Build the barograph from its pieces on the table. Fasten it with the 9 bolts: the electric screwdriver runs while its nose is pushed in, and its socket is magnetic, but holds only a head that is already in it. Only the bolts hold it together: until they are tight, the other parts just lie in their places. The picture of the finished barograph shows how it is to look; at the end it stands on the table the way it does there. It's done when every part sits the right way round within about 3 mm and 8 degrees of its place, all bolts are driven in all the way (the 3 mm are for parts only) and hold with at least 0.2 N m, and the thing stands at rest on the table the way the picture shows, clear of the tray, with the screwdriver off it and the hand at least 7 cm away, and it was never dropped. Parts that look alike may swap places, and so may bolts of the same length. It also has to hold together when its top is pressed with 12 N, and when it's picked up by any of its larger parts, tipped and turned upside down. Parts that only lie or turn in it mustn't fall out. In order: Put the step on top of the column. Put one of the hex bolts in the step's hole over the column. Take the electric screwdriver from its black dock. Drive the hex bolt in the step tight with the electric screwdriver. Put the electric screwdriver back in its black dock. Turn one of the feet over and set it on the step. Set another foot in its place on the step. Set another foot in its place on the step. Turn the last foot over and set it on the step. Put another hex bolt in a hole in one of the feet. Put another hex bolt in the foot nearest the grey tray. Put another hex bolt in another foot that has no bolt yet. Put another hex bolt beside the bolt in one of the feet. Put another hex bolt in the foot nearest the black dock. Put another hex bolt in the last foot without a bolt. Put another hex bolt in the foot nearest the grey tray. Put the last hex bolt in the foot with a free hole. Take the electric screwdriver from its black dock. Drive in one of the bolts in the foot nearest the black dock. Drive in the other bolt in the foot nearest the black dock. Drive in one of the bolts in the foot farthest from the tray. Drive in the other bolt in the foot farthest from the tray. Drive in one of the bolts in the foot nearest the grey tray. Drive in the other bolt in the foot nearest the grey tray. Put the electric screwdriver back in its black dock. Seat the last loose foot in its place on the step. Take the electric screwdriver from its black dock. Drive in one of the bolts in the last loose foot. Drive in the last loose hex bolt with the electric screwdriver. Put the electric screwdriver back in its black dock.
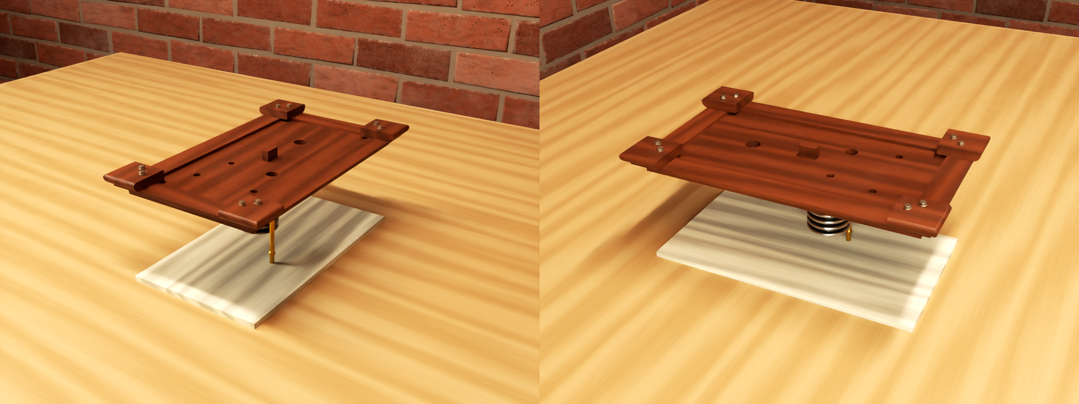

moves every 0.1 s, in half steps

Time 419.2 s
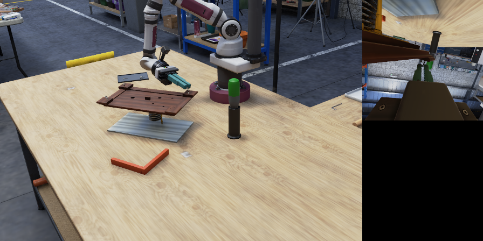C527 R496636572559514421579511561006

hold
hold
hold
hold
hold
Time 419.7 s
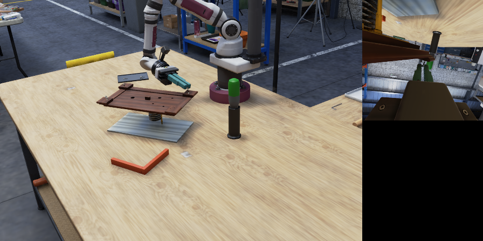C527 R496636572559514421579511561006

hold
hold
hold
hold
hold
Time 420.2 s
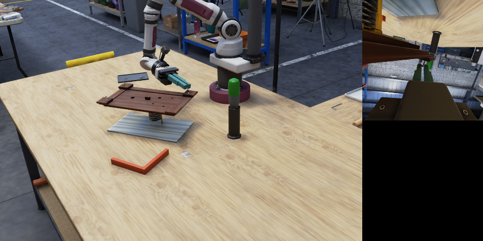C527 R496636572559514421579511561006

hold
hold
hold
R500502500
R500504500
